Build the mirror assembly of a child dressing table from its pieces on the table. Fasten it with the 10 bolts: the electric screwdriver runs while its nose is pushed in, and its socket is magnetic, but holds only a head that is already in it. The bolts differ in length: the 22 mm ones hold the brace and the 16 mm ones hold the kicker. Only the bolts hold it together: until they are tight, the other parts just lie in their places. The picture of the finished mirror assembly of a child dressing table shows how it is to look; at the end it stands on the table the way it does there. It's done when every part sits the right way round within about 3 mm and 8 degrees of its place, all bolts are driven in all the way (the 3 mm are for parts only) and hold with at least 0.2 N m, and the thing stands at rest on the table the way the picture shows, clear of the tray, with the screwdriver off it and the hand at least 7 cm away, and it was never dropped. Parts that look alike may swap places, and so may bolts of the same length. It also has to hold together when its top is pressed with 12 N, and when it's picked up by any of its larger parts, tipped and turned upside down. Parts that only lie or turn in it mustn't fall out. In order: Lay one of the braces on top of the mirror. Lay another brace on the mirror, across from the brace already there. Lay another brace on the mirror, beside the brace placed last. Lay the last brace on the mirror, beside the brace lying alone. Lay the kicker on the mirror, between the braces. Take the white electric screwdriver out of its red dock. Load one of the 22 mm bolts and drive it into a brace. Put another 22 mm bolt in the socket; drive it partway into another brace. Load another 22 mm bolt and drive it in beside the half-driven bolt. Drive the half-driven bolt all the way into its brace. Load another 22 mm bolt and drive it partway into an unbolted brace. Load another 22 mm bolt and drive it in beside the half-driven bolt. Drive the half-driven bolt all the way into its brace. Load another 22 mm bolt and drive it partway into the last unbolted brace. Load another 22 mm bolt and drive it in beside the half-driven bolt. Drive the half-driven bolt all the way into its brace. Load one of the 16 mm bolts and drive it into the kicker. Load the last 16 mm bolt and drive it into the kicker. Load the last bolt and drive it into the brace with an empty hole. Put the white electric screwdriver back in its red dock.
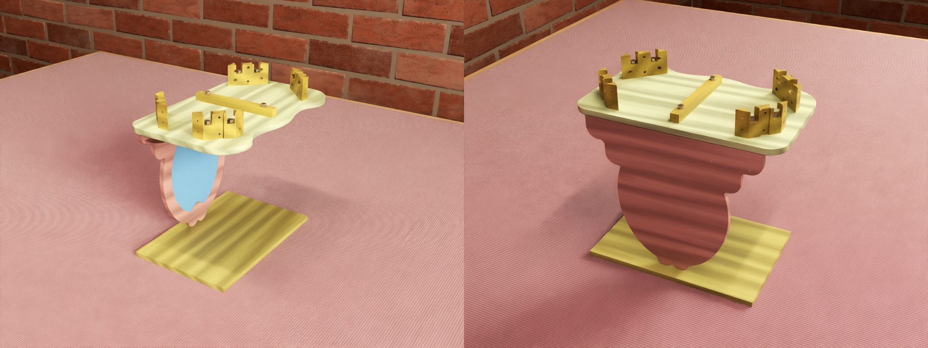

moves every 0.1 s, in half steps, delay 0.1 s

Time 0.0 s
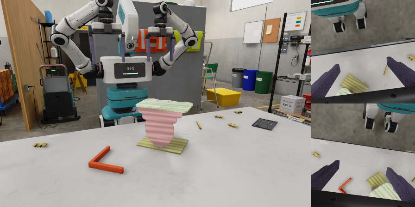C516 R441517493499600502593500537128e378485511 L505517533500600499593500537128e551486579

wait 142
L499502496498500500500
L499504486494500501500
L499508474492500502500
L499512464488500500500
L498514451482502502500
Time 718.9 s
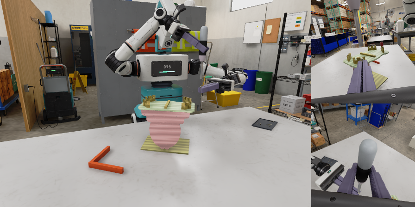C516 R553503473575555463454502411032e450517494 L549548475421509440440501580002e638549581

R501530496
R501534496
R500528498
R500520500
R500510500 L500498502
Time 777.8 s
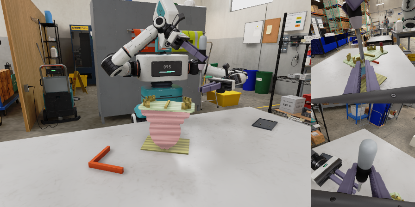C516 R552512472574556463454502411032e445522494 L551548477420509440440501580011e638548582

R451480477 L503500505502500498500
R429476469 L483498497503500493500e502470487
R413476464500498500500 L458496484506500491500
R409482461500494500500 L433492473510500488500
R409490461500488500500 L418492465511500484500
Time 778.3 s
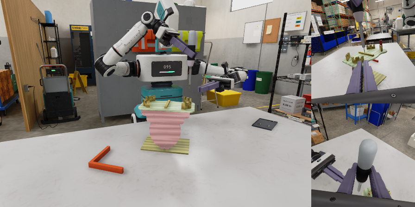C516 R537507465575555463455502411032e434522495 L548547476421514441440502580004e639543580

R409498463500486500500 L413490462513498483500
R409498465500486500500 L413490460513498483500
R407498465500486500500 L411490461513500483500
R405500464500486500500 L411492461511500484500
R407504465500486500500 L411492461511498484500
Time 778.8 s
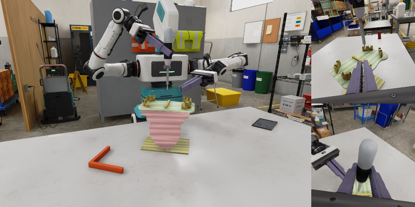C516 R512506454579555474467502406032e420527499 L524545466424532444441501581004e625517558

R414506466500486500500 L413490462511498484500
R431512473500490500500 L420494467511500484500
R455522480498494500500 L431504471510500488500
R478528490498496500500 L451520481506498491500
R493526497 L473536489503498495500
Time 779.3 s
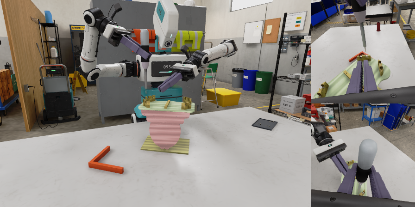C516 R491509446582554482478502403032e414529502 L501544456430548448441501581004e600501544

R500516500 L491542496
R502508502 L500544498500500500500
L502536502
R498498500 L500526502
L502518500
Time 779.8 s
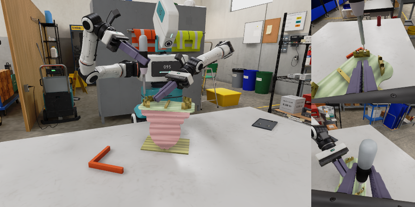C516 R490513446582554483478502402032e412532503 L498554454431551448441501580004e595504540

L500512500
L500512500
hold
R500500500 L500514502
hold
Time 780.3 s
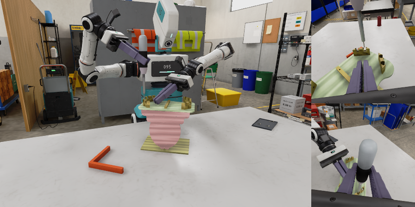C516 R490513446582554483478502402032e412532503 L498556454431550448440501580004e596505540

L500514502
hold
hold
hold
hold
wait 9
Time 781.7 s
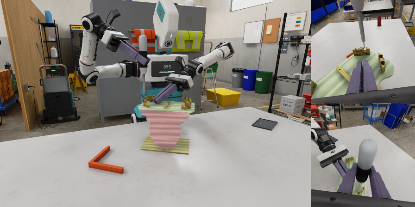C516 R490513446582554483478502402032e412532503 L498556454431549448440501580004e596505540

hold
hold
hold
hold
hold
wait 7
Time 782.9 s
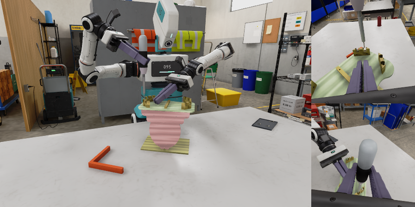C516 R490513446582554483478502402032e412532503 L498556454431549448440501580004e596505540

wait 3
R500508500
R500516500
R498516500
R498510498
R500508498
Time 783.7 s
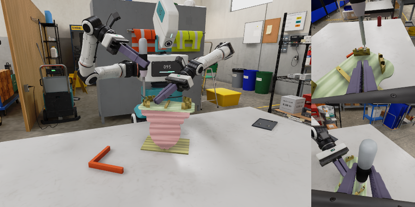C516 R490516446582554483478502402032e411534504 L498556454431549448440501580004e596505540

R500506500
R500504500
R500502498
R500502498
hold
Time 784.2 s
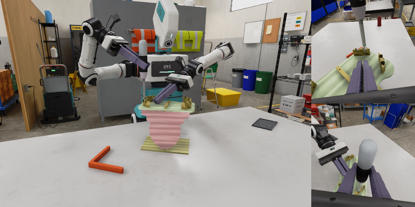C516 R490518446582554483478502402032e410535504 L498556454431549447440501580004e596505540

hold
hold
hold
hold
hold
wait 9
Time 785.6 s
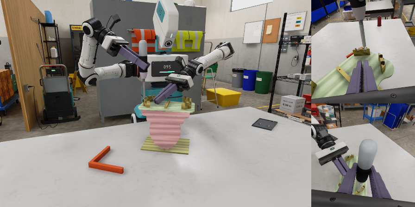C516 R490518446582554483478502402032e410535504 L498556454431549447440501580004e596505540

hold
hold
hold
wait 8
R500500498
R500506498
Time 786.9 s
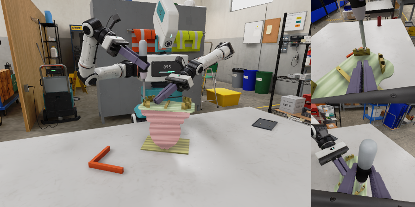C516 R490518446582554483478502402032e410535504 L498556454431549447440501580004e596505540

R500512498
R500510500
R500508500
R500506498
R500504498
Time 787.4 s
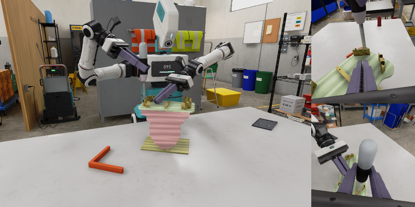C516 R490520446582554483478502402032e409536505 L498556454431549447440501580004e596505540

R500504498
hold
hold
R502504500
hold
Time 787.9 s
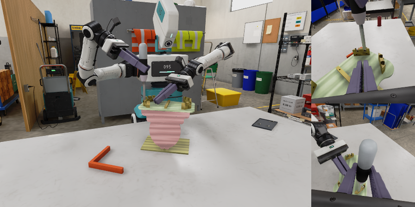C516 R490521446582554483478502402032e409537505 L498556454431549447440501580004e596505540

R500504500
R498504500
R498504498
R499504496502500502500
hold
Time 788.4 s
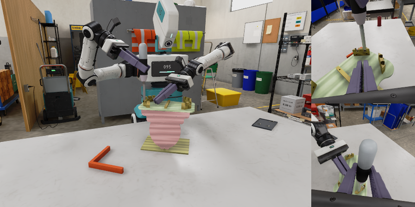C516 R490521446583554483478502402032e409537505 L498556454431549447440501580004e596505540

hold
hold
hold
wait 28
R500500498
R500496498
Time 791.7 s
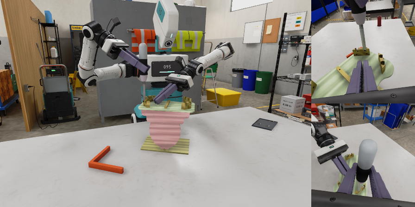C516 R490521446582554483478502402032e409537505 L498556454431549447440501580004e596505540

hold
hold
R500498500
R500502500
hold
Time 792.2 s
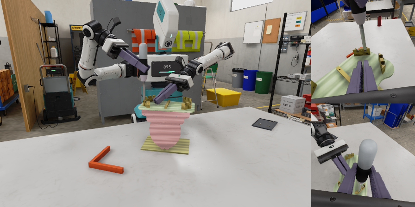C516 R490521446582555483478502402032e410536505 L498556454431549447440501580004e596505540

R500504498
hold
hold
R500502500
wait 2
R498502500
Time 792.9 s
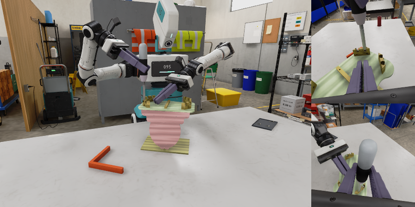C516 R490521446582555483478502402032e409536505 L498556454431549447440501580004e596505540

R498502498
R499502496
R502502498
hold
R500502500
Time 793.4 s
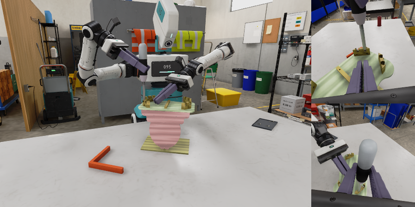C516 R490521446582554483478502402032e409536505 L498556454431549447440501580004e596505540

R500502500
hold
hold
hold
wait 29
R500498498
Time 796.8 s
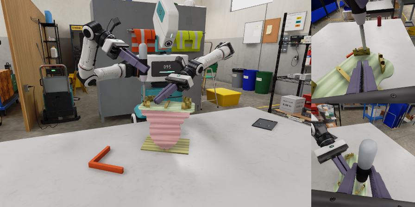C516 R490521446582554483478502402032e409537505 L498556454431549447440501580004e596505540

R500496498
hold
hold
R502498498
R502502498
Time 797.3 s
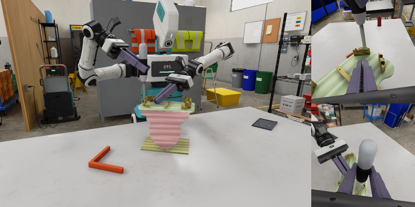C516 R490521446582555483478502402032e409536505 L498556454431549447440501580004e596505540

hold
R498504498
R500504498
hold
R502504500
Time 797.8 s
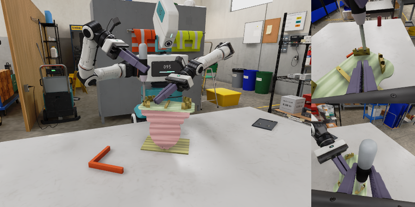C516 R490521446582555483478502402032e409536505 L498556454431549447440502580004e596505540

hold
R498504500
hold
R500502498
R501502496
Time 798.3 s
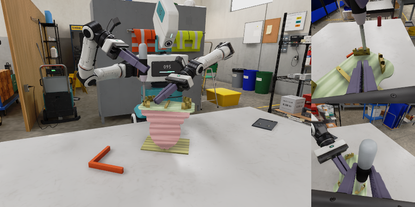C516 R490521446582554483478502402032e409537505 L498556454431549447440501580004e596505540

R502502498
R500502500
hold
hold
hold
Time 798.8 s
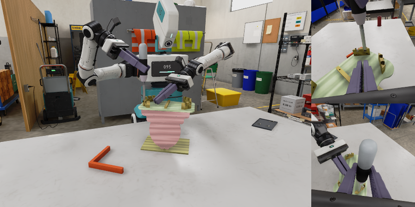C516 R490521446582554483478502402032e409537505 L498556454431549447440501580004e596505540

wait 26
R502506500
R502510500
R500512498
R500510498
R502510498
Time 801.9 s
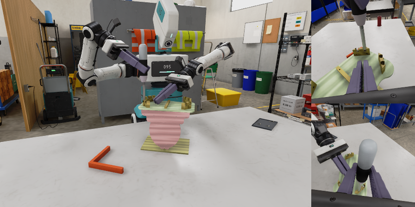C516 R490521446582554482478502402032e409537505 L498556454431549447440502580004e596505540

R502512498
R502512498
R502512498
R502512498
R502512498
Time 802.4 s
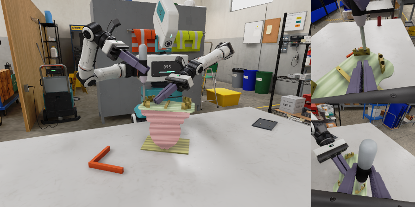C516 R490522446582554482478502402032e408537505 L498556454431549447440502580004e596505540

R502512498
R502512498
R502514498
hold
hold
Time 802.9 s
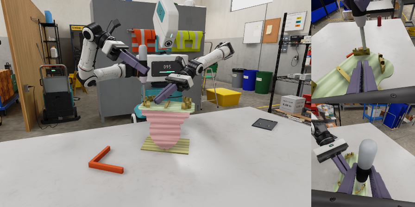C516 R490522446582554482478501402032e408538506 L498556454431549447440502580004e596505540

hold
hold
hold
R502514498
hold
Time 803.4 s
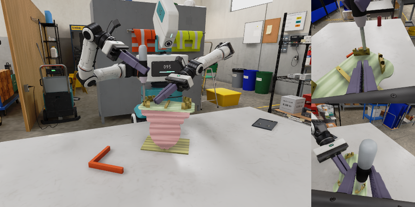C516 R490522446582554482478501402032e408538506 L498556454431549447440502580004e596505540

hold
hold
hold
hold
R502514498
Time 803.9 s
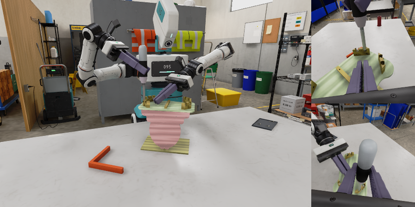C516 R490522446582554482478501402032e408538506 L498556454431549447440502580004e596505540

hold
hold
hold
R502514498
hold
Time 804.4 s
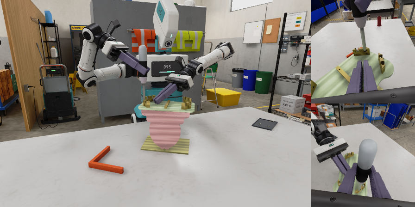C516 R490523446582554482478501402032e408538506 L498556454431549447440502580004e596505540

hold
R502514498
hold
hold
hold
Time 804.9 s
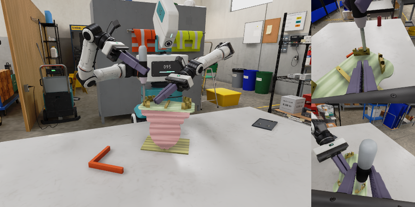C516 R490523446582554482478501402032e408538506 L498556454431549447440502580004e596505540

R502514498
hold
hold
hold
R502514498
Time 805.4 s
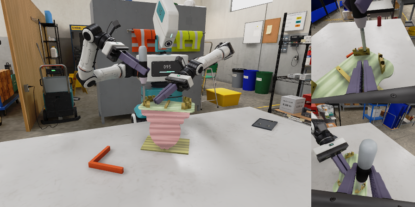C516 R490523446582554482478501402032e408538506 L498556454431549447440502580004e596505540

hold
hold
hold
hold
R502514498
